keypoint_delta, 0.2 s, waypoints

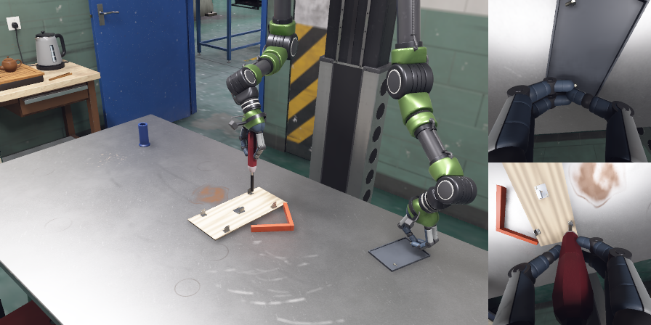R 40 668 1358, 1 100 0, -55 1 83, 19, tips 0 -18 145, 12 19 146, -12 17 146. L 505 811 1065, 1 100 4, -62 -2 79, 0, tips 0 4 127, 12 -3 130, -12 -3 130. Base. Camera 836, 1 46 89, 100 -2 0

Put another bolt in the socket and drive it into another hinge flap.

R500501500492499512509499487t500518493i500482493m500484494 L500500500t500499500i500501499m500503499 B500500500
